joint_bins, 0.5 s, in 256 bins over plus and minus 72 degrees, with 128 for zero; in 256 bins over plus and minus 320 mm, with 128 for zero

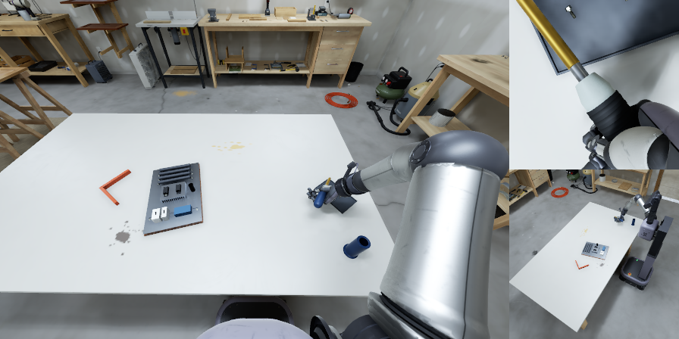R joints 123 25 -11 92 -130 43 -120, 514 -221 830, 50 81 -31, -32 -17 -93, 0, tips 14 55 98, 18 60 105, 4 32 102, -10 44 100. Torso joints 737. Base. Head 0 50. Camera 129 -2 1406, 65 0 -76, 0 -100 0

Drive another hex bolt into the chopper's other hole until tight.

136 124 124 134 133 129 142 0 128 128 128 128 128 128 128 128 128 128 128 128 128 128 128 128 128 128
